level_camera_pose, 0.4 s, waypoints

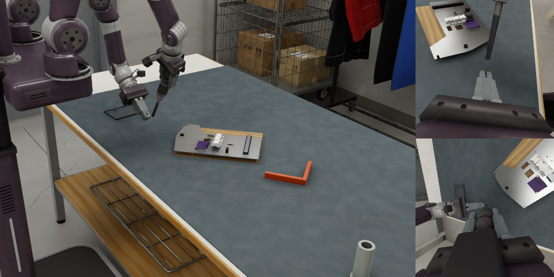R -121 596 1617, -13 85 50, 67 45 -59, 36. L -211 772 1702, 51 67 -55, -74 1 -67, 2. Base. Camera 845, 1 45 89, 100 -2 0
R470649654487585550567545441036 L447693675551567445426501433002 B500500500

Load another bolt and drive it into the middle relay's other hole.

R470649654487585551567545441026 L449695673552566445427500431000
